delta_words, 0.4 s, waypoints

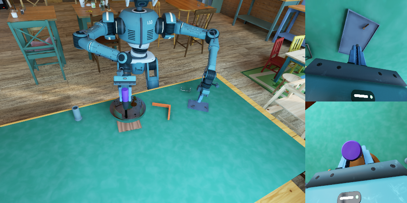R -107 621 716, 5 82 -58, -100 0 -8, 35. L 379 822 969, -13 99 -7, -7 -7 -99, 3. Base. Camera 876, 4 66 75, 100 -6 0

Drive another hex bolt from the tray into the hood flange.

R down 5 tipaway 0 close 34 L left 57 up 14 near 17 tipnear 12 cw 27 tipleft 9 close 3
